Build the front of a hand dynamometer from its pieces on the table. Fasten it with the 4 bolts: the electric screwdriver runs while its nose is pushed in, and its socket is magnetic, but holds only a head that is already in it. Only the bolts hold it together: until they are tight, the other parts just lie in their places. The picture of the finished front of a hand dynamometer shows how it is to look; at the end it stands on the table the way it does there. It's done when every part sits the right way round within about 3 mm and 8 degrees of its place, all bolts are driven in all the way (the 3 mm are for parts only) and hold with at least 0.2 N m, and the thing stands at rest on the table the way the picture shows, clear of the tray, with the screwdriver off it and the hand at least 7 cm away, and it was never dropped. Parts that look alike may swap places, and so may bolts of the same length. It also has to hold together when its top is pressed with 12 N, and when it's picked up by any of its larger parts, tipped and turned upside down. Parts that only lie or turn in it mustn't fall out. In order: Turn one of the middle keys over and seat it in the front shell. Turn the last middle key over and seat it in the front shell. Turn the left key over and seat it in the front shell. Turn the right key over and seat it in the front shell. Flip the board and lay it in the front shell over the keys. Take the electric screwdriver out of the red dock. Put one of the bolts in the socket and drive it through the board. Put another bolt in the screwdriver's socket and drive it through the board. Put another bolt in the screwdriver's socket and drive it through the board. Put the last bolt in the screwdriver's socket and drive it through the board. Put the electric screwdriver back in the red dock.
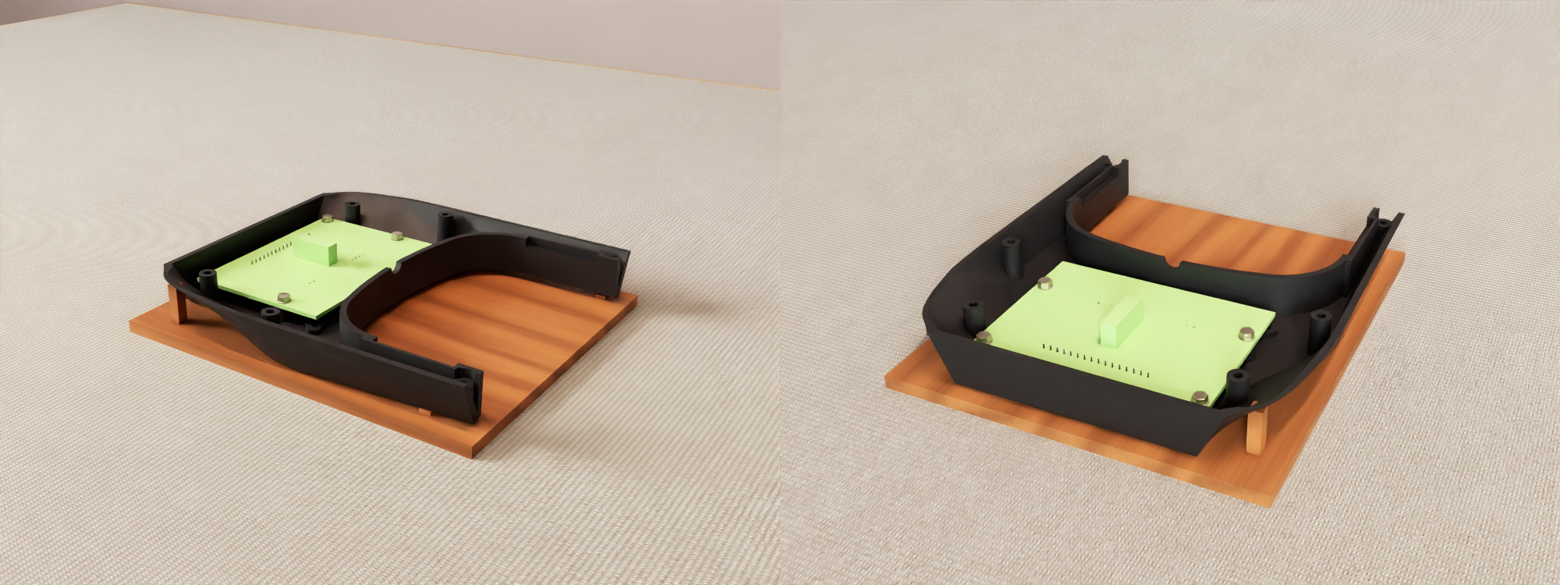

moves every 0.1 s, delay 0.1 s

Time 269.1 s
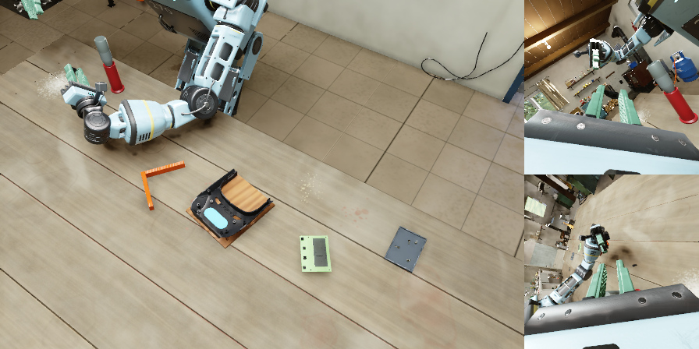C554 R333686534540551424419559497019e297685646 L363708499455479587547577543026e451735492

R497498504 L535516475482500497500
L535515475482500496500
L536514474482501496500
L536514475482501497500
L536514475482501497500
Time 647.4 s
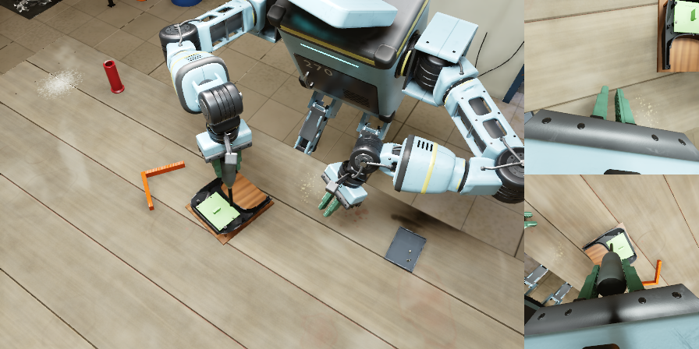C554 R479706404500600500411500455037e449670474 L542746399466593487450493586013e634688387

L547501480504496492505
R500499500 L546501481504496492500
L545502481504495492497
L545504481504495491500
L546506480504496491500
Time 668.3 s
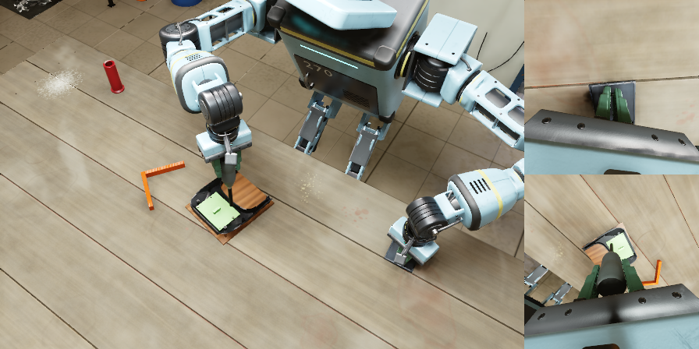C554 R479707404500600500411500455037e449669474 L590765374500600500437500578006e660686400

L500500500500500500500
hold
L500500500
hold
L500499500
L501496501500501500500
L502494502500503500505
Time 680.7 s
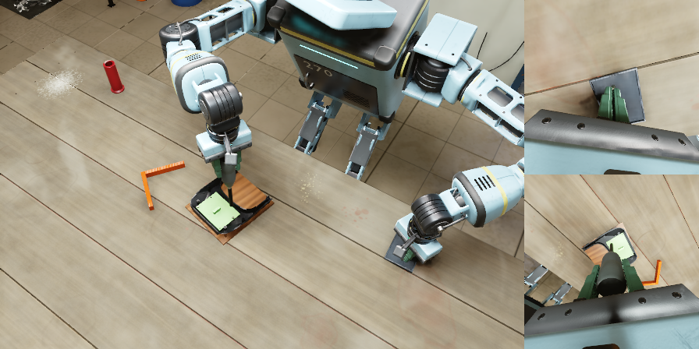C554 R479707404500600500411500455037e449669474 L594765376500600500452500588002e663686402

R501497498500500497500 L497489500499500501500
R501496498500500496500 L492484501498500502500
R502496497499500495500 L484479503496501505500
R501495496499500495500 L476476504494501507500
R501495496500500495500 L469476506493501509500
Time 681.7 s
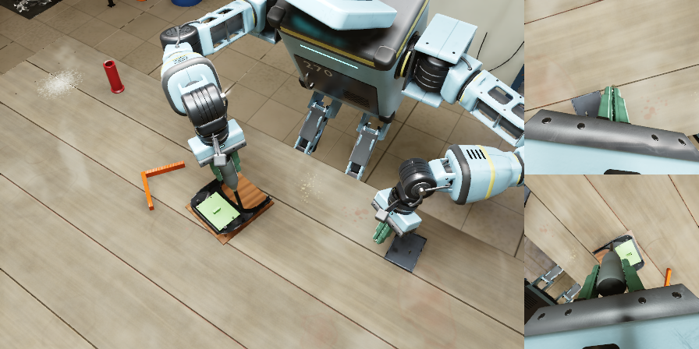C554 R479704400517599499412515454037e450671473 L570747380476595480453506588002e659684399

R502496495500500494500 L453496509490501512500
R502496495499500494500 L452496510490501513500
R501497495499500494500 L452497510490501513500
R501497495500500495500 L452497510489501512500
R501497495500500495500 L452498510489501512500e460517487
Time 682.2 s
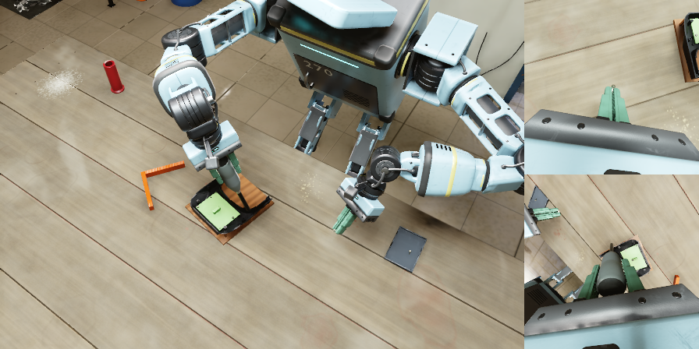C554 R480703398528596499414524454037e451672472 L544745385455582464453512588002e644690391

R501497496499500495500 L452499510489501512500
R501499497499500495500 L453500510489501512500
R501501498500500496500 L454501510489501512500
R502502499 L455504509490501512500
R503503499500500499500 L458505508490501512500
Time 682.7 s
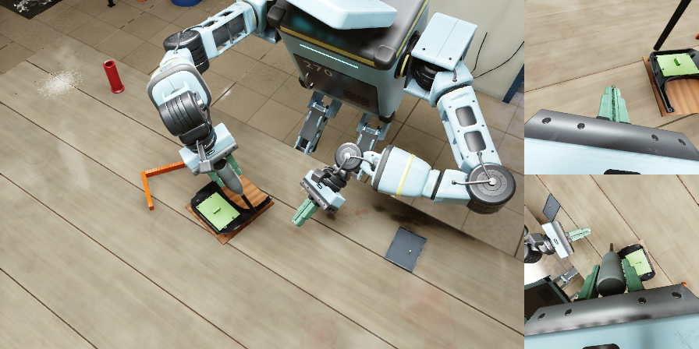C554 R481702396536593498417532454037e453673471 L518744391438561451451519585002e622701386

R503503499 L465505507491500510500
R502503500 L473505506493500508500
R502502500 L482504504495500505500
L490503502497500503500
L496501501
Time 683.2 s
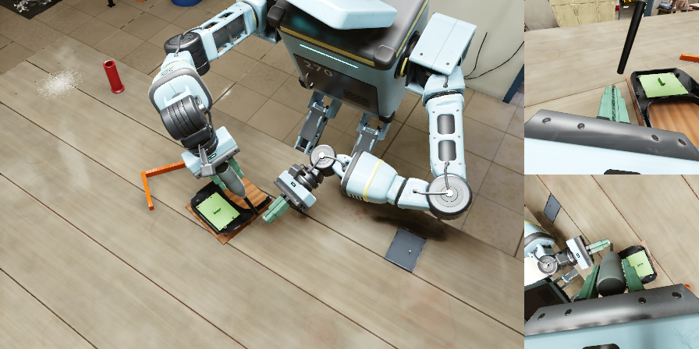C554 R482704395537593498417532454037e453675470 L500747394429543444448523582002e607713389

hold
hold
hold
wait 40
R501501501
R503503501
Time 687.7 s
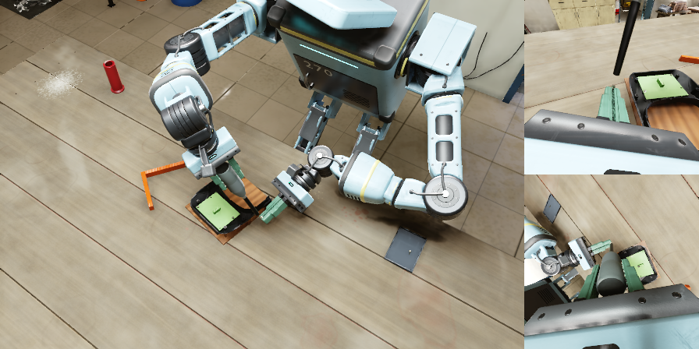C554 R482704395537593498417532454037e453675470 L499747394429541443448523582002e606714390

R503505501
R503506501
R502505501
R501503500
hold
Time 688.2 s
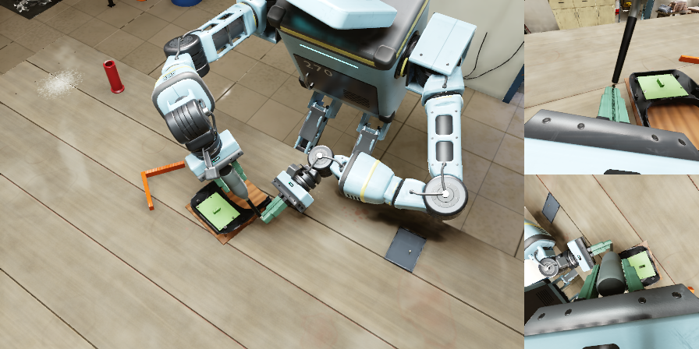C554 R484707396537593498417532454037e452677471 L499747394429541443448523582002e606714390

hold
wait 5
R501499501
R502500501
hold
R501501500
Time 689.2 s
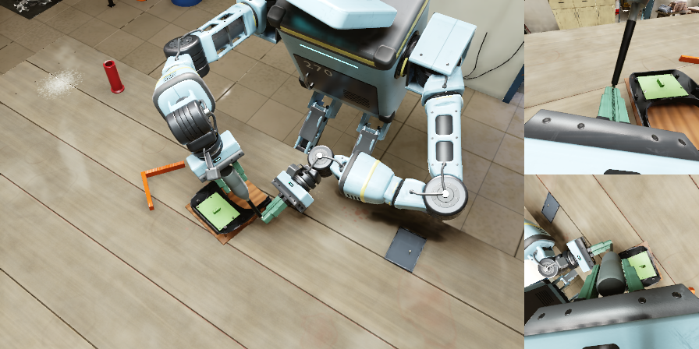C554 R484708396537593498417532454037e452677471 L499747394429541443448523582002e606714390

R501501500
R501501501
R501501501
R501501501
R501502501
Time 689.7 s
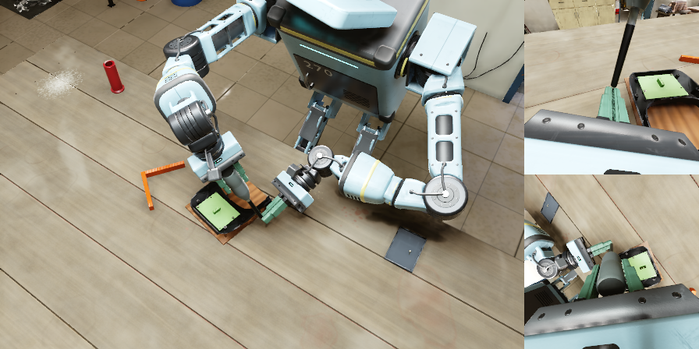C554 R484709396537593498417532454037e452677471 L499747395429541443448523582002e606714390

R502502501
R502503500
R502503500
R502504500
R502504501
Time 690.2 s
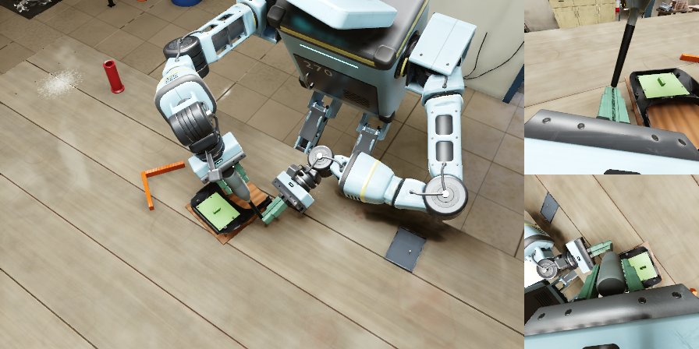C554 R485710396537593498417532454037e452678471 L499748394429542443448523582002e606714390

R503504501
R503504501 L499496500499501501500
R503505500
R503505500
hold
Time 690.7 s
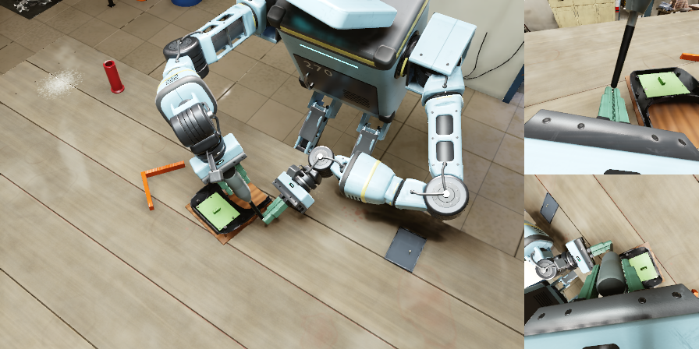C554 R485711396537593498417532454037e451679471 L500748394429542444448523582001e606714390

R502504501
R502505500
R503505500
R500499500500500500500 L500499500500500500506
R500498501
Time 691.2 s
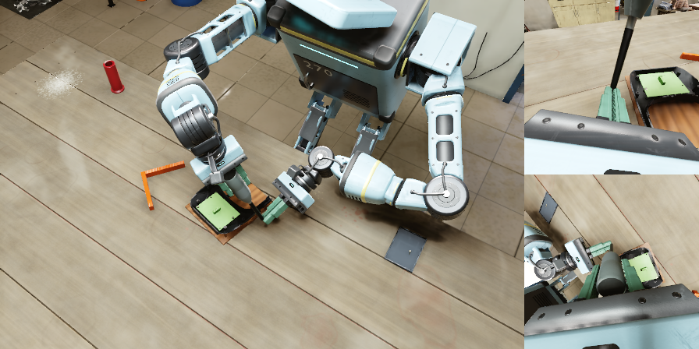C554 R486712396537593498417532454037e452679471 L500748394429543444449523582003e606714390

hold
hold
hold
hold
hold
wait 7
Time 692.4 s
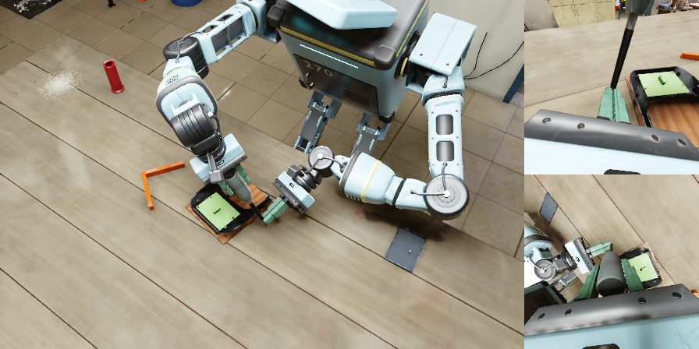C554 R485711396537593497417531454037e451679471 L500748394429543444449523582001e606714390

hold
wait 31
R501501500501499499500 L500500500500500500515
L500500500500500501508
hold
R500498500
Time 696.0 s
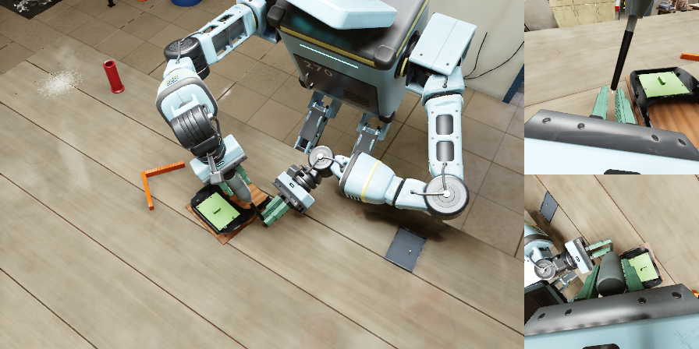C554 R486711396537593499418532454037e452679471 L500748394429542444448523582014e606714390

R499498501
hold
L500501500500500499500
L501500500
R499497500 L502499501
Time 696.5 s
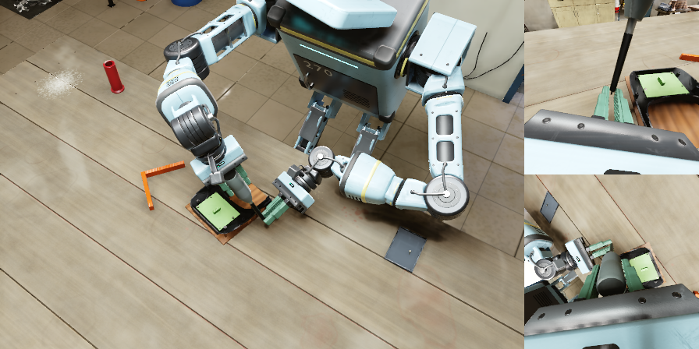C554 R486712396538593498417533454037e452679471 L500748394429542444449523583010e606714390

R498495501 L505498503
R497493501 L508497506
R496492500 L510495509501500500500
R496491500500500502500 L509494511502500500500
R493493500500500504500 L507495511505500500500
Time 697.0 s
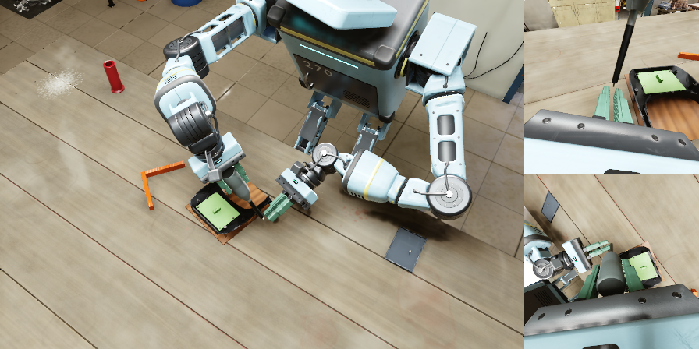C554 R485709396537593499417532454037e452678471 L503747397429543444449523583009e608713389

R490495501500500506500 L503496513508500500500
R486498501501500510500 L496498513512500499500
R483500501501500513500 L490501512515500499503
R481503500500500514500 L488503511516499499503
R481506501500500515500 L487503511517499498497
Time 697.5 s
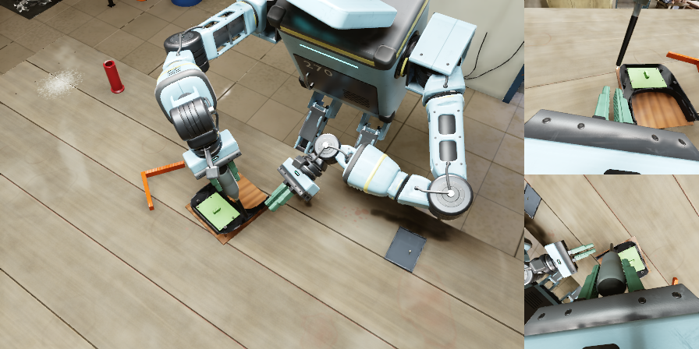C554 R478708396523597500413520454037e453673471 L503745403430553453449508585012e607713389

R484508502500500513500 L486502511518499498500
R488510502500500510500 L486501511517498497497
R493511501501500507500 L486501511517498497500
R496510500 L486501511517498497497
R499506500500500501500 L486502511517498496500
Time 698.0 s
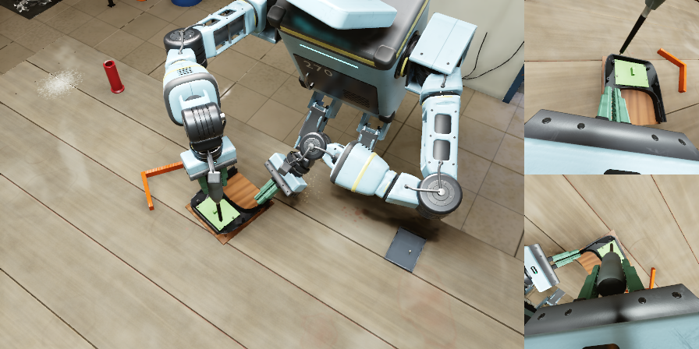C554 R471713397501600500411501454037e452672471 L495747409433569470446483582003e600712389

R499503501 L486501512517497495500
R500501501 L487501512516497495500
R500500500 L488501512516497495500
L488503511516496494500
L488504510516496493500
